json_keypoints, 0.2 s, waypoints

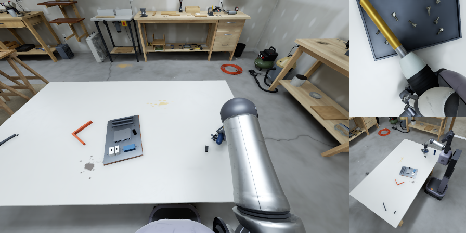R 519 -236 800, 25 74 -62, -44 -48 -76, 0, tips 14 56 98, 18 60 105, 4 32 102, -11 45 102. Base. Head 0 50. Camera 129 -2 1434, 65 0 -76, 0 -100 0
{"arm": {"points": [488.8, -325.8, 874.2, 523.5, -231.6, 807.7, 514.7, -241.2, 792.5], "thumb": [14.3, 55.6, 98.0], "index": [18.0, 60.0, 104.7], "middle": [4.2, 32.0, 101.8], "ring": [-10.6, 45.4, 101.6]}, "base": [0.0, 0.0, 0.000], "head": [-0.001, 0.866]}

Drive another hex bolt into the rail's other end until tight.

{"arm": {"points": [493.0, -324.9, 868.9, 527.9, -230.7, 802.6, 519.0, -240.2, 787.4], "thumb": [16.0, 68.1, 89.6], "index": [17.7, 52.6, 102.7], "middle": [4.4, 27.9, 99.7], "ring": [-10.6, 46.9, 101.6]}, "base": [-0.1, 0.0, 0.000]}
